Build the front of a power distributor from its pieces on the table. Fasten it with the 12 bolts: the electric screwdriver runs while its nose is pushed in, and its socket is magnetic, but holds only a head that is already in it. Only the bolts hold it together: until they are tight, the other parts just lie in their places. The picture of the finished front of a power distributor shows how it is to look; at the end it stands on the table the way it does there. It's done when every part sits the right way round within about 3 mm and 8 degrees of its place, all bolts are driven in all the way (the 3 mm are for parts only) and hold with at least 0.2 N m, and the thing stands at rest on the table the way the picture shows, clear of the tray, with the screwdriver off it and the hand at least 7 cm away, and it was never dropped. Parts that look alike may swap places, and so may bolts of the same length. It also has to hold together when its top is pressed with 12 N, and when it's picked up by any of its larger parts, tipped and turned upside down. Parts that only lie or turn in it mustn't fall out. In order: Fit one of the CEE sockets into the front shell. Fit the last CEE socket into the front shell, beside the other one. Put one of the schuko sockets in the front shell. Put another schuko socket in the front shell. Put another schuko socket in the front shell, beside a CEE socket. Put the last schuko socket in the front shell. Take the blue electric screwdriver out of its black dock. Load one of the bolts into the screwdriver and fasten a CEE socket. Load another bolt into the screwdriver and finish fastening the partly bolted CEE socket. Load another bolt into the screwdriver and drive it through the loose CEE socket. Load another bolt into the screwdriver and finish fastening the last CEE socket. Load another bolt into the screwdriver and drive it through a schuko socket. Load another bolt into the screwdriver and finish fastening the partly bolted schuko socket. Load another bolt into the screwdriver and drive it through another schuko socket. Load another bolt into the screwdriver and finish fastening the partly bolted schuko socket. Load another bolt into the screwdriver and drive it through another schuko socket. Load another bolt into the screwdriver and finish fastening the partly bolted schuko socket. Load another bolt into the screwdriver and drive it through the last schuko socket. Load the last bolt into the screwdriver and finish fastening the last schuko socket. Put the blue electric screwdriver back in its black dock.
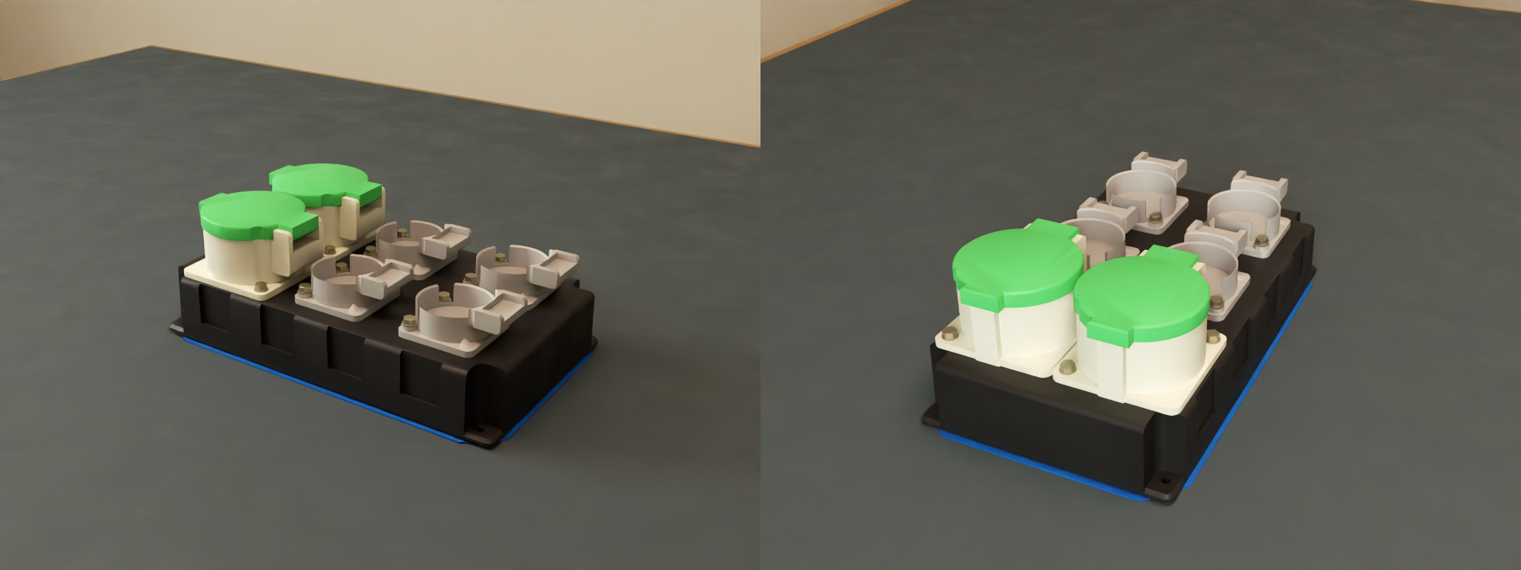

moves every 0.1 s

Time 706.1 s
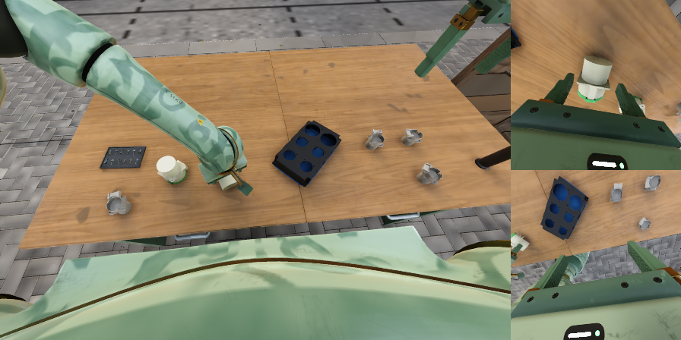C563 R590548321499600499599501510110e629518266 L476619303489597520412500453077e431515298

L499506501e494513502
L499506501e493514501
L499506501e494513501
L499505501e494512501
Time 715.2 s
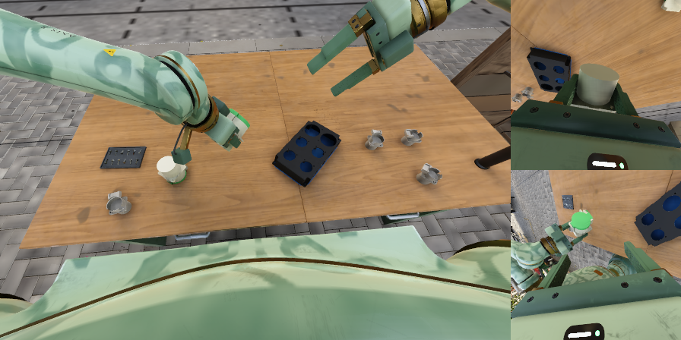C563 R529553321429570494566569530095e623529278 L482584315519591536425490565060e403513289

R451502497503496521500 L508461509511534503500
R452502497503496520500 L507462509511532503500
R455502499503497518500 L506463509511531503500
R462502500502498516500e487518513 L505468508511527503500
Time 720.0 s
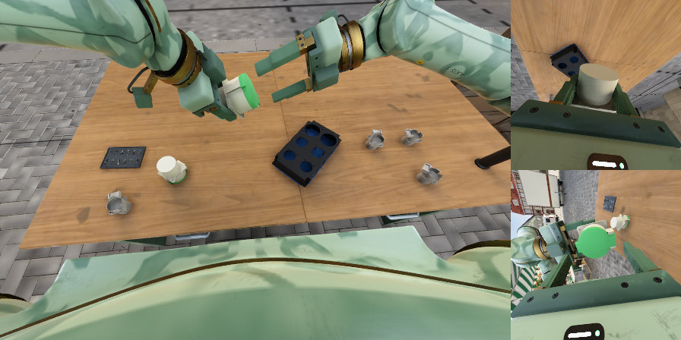C563 R504555320409541491535586537095e615541287 L486564320536585539477468592060e395509282

R494500500501500500500
R489503500
R484506500
R482507499
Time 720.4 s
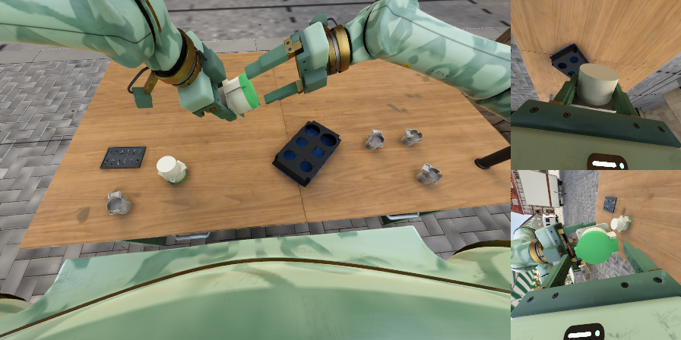C563 R499557321409541491535586538095e612542290 L486564320536585539477468592060e395509282

R482507497
R485506497
R489503498
R495501500
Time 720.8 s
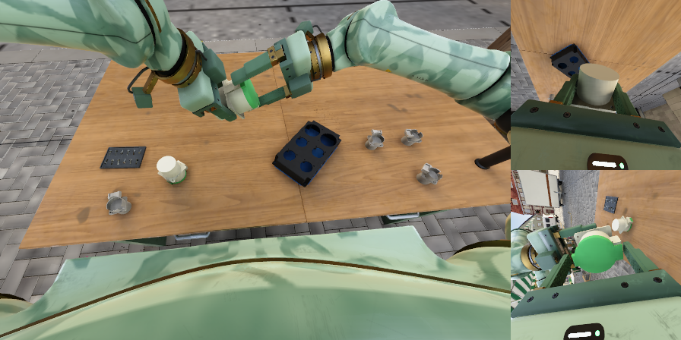C563 R493559320409541491535586538095e608543293 L486564320536585539477468592060e395509282

hold
R500500499
R500500499500500500460
R500500499500500500460
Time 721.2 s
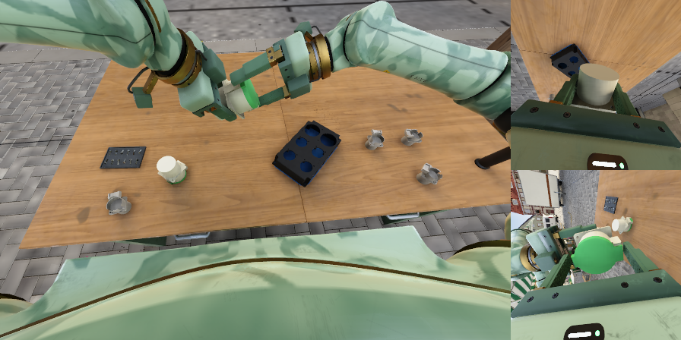C563 R493559320409541491535586538095e608544293 L486564320536585539477468592060e395509282

R500499499500500500460
R499498499500499500490
R499498499500499500490
R499499499500500500490
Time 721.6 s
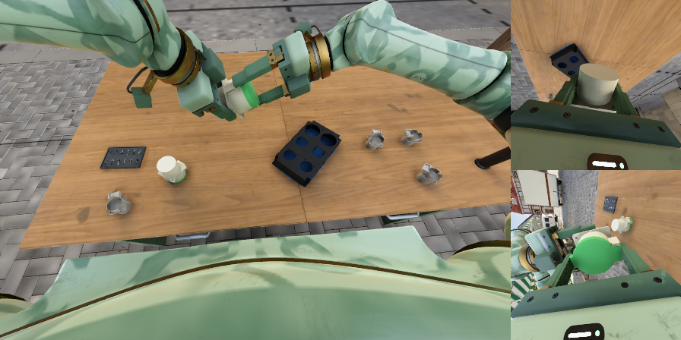C563 R493559320410542491536585538082e607544294 L486564319536585539476468592060e395509282

L501500499
hold
R500498499
hold
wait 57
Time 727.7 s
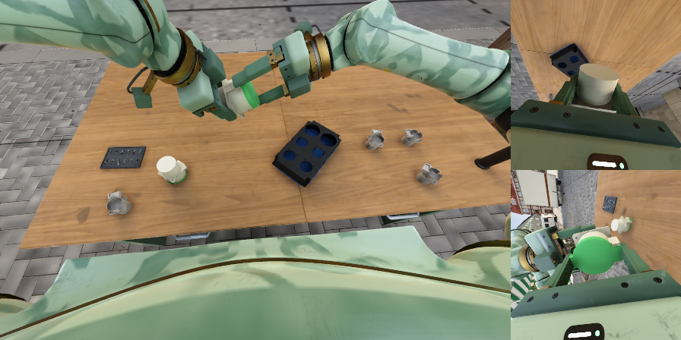C563 R493559320410542491536585538082e607543294 L486564319536585539476468592060e395509282

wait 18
L500500499500501500517
hold
hold
hold
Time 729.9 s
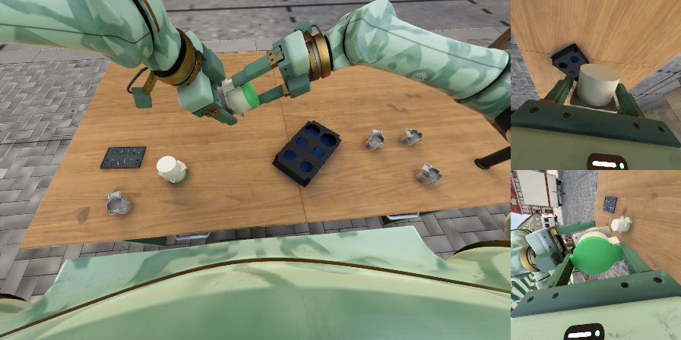C563 R493559320410542491536585538082e607543294 L486564319537585538477468592077e394510282

hold
R500499499
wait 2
R502498500
R507496501501499501500 L499498499
R515495503504498500500 L497495497
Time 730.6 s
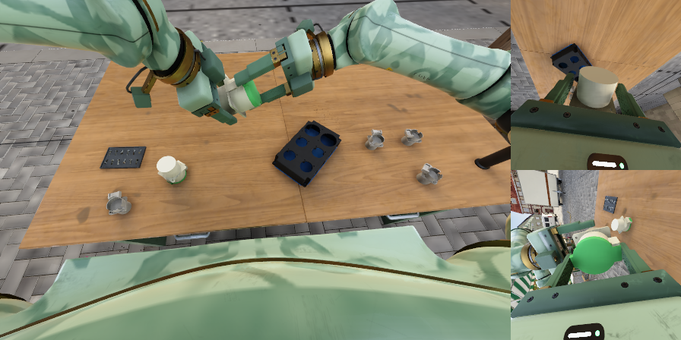C563 R495559320410542491535585539082e608543293 L485564319537585538477468592077e394510282

R525494504509494499500 L495491495
R531496505515490497500 L492490493499500501500
R531502506522485496500 L488491491499500502500
R528509507527482495500 L483496491498501503500
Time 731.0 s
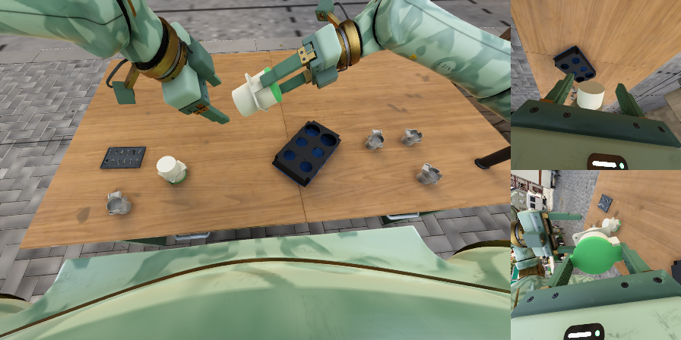C563 R506558323413548488532573560082e612543289 L482560317536586538477469592077e391507279

R526514508529480494500e504500496 L478502493497501504500
R524516508529479494500 L476509496496501505500
R523516507528477495500 L475515497496502505500
R523515507527475495500 L476520498496502505500
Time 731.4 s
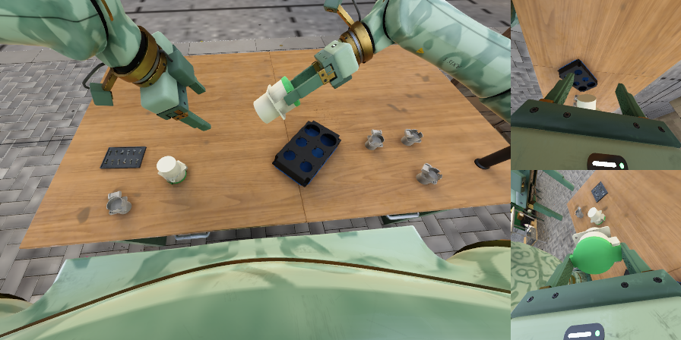C563 R517565327423561484509535593082e614544288 L471565315530590532482472594077e386509275

R522515507526474496500 L475521498496502506500
R522514506525473496500 L476522498495502506500
R523515505523472496500 L477523498495502505500
R524515506522471496500 L478522498496502505500
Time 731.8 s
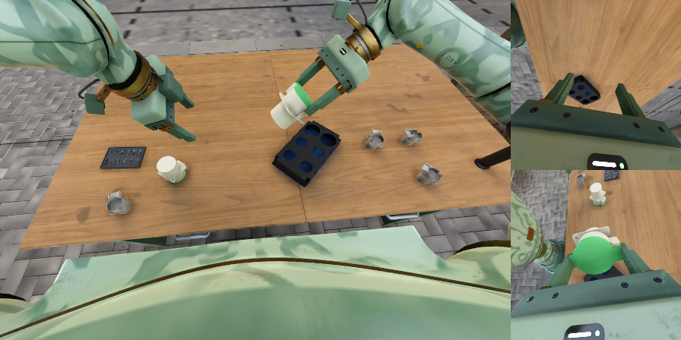C563 R527572330434572479471502596082e613546288 L461575314524594525487478597077e381514272

R524516507522470496500 L477522498496502505500
R524515507521469496500 L476522497496502506500
R524514508521470496500 L476522497496502506500
R524514508521470496500 L477522498495502505500
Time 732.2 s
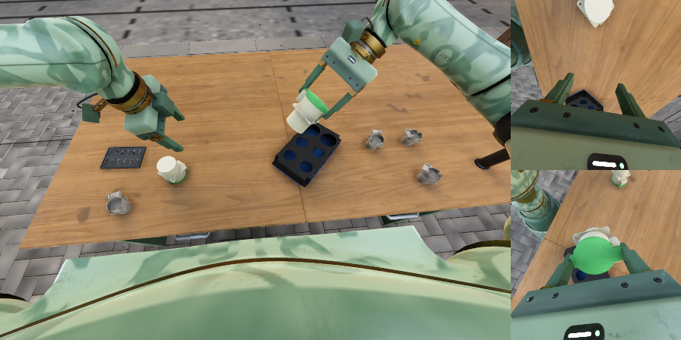C563 R537578333448582477433478571082e611548290 L451584313518597518491483598077e378519270

R523515509521470496500 L478523499495502505500
R523515510520469496500 L478522499496502506500
R524514510519469496500 L477521498496501506500
R525513509518468496500 L477520498496502505500
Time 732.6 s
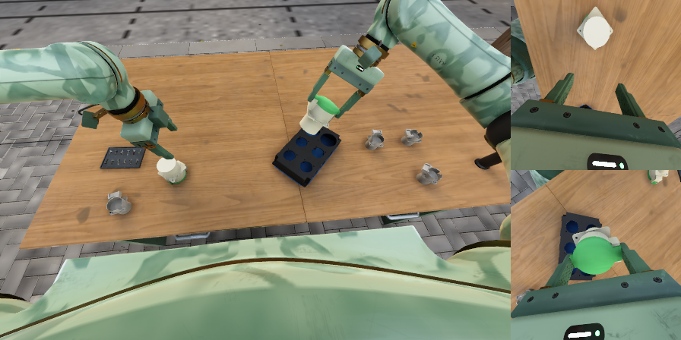C563 R547584337462591482409468526082e610550290 L442594313510599511495489599077e377523268

R525513508517468496500 L477521498495502505500
R524513507515467496500 L477521498496502505500
R524513507513467496500 L478521498496501505500
R524512508511466495500 L480521497496501504500
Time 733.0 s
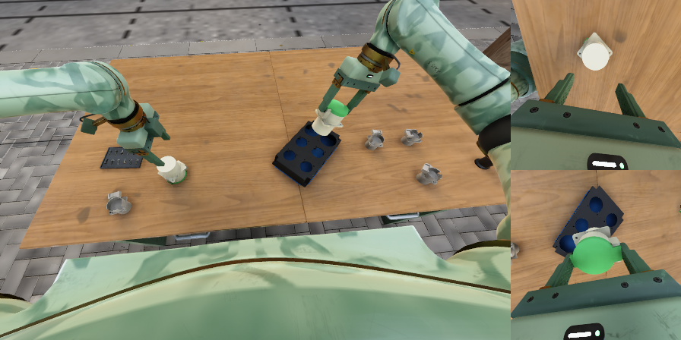C563 R557590340475596487407473474082e610554288 L432603313504600505498495600077e375527267

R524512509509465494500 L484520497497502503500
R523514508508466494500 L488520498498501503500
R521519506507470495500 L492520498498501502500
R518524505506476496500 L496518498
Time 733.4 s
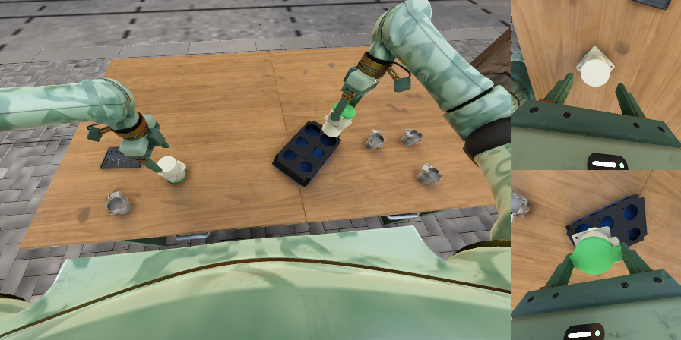C563 R567598344489599489428484432082e608558288 L428612312501600501500499600077e375531267

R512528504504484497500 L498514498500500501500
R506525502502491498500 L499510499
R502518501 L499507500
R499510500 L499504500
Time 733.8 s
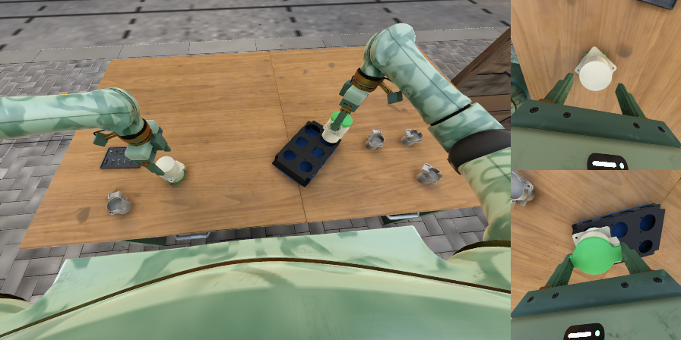C563 R569608345492599491436488424082e606565286 L427616312500600501500499600077e376533268

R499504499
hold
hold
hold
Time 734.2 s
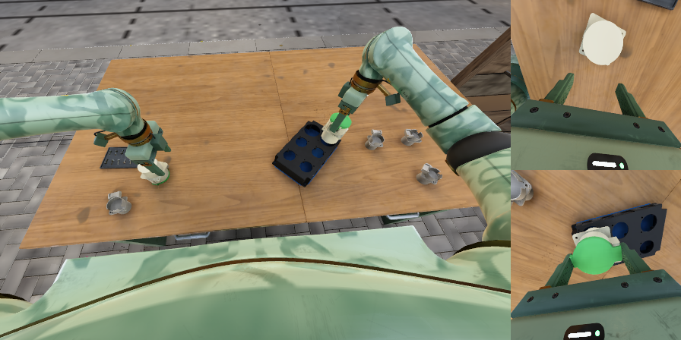C563 R569608345492599491436488424082e606565286 L427616312500600501500499600077e376534268

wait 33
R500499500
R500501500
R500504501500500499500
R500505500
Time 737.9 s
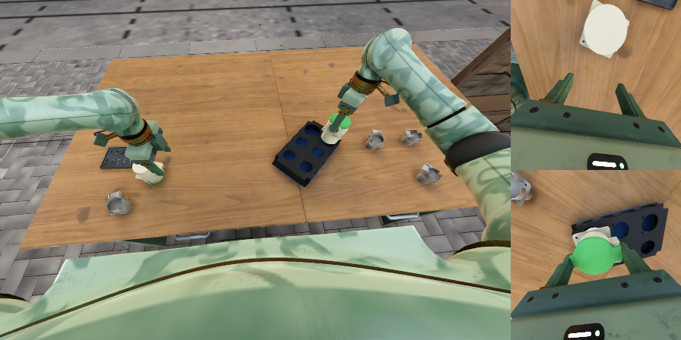C563 R569610345493599491436488424082e605566286 L427616312500600501500499600077e376534268

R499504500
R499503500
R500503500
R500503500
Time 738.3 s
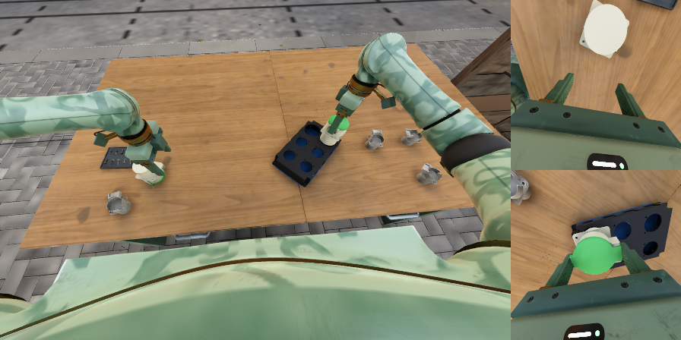C563 R569612345493599491436488424082e604567286 L427616312500600501500499600077e376534268

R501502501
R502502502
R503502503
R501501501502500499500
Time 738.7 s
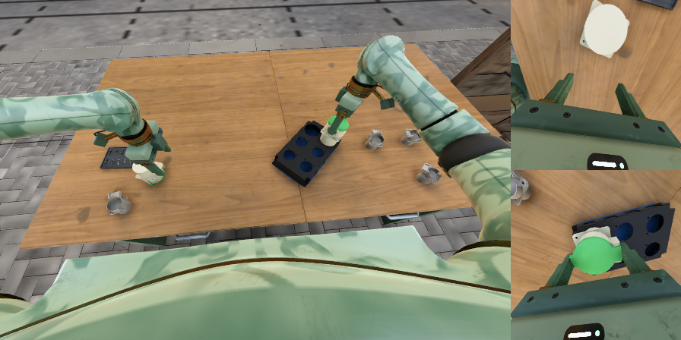C563 R569613346493599490436488424082e604568286 L427616312500600501500499600077e376534268

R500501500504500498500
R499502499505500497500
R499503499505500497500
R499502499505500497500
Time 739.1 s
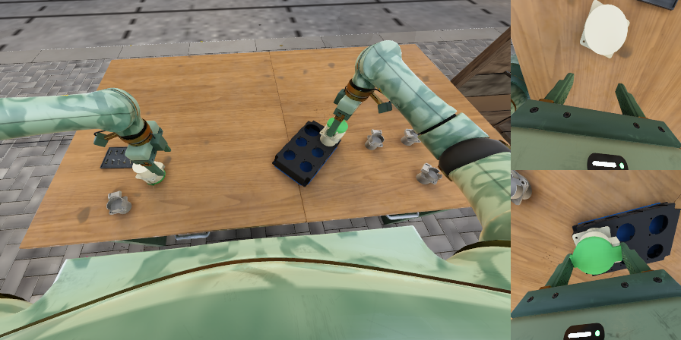C563 R569615345496600494436493424082e605569285 L427616312500600501500499600077e376534268

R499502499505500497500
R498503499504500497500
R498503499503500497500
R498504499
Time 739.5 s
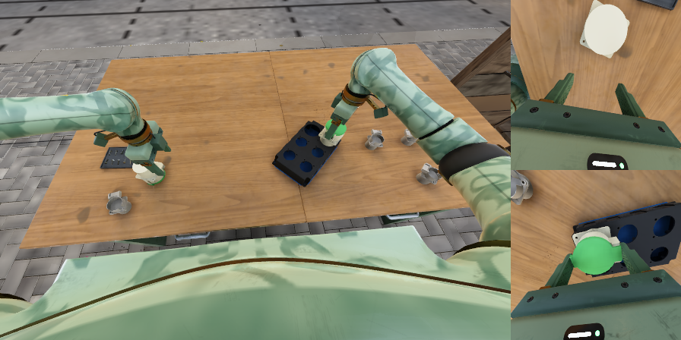C563 R568616344500600499436499423082e605570283 L427616312500600501500499600077e376534268

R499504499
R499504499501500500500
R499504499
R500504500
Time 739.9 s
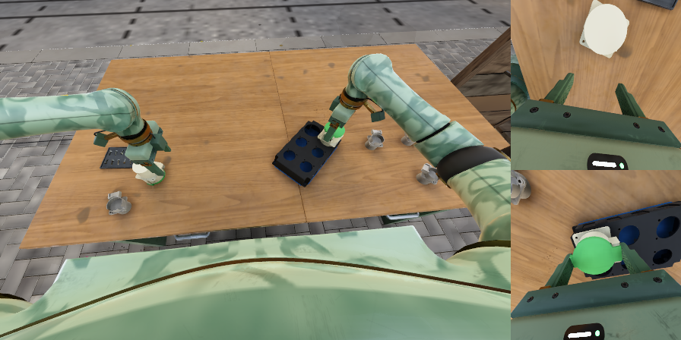C563 R568619344501600500436501423082e605572283 L427616312500600501500499600077e376534268

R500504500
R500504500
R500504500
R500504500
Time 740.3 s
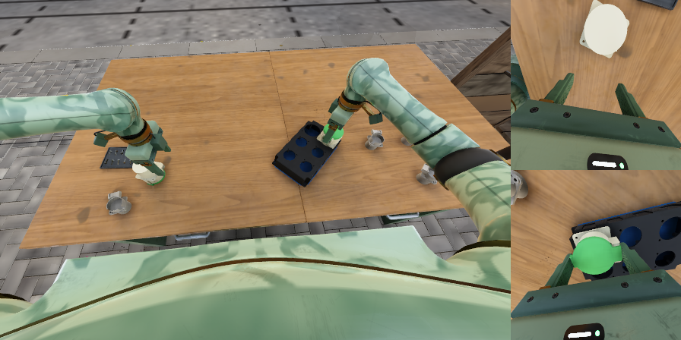C563 R568621344501600500436501423082e604573282 L427616312500600501500499600077e376534268

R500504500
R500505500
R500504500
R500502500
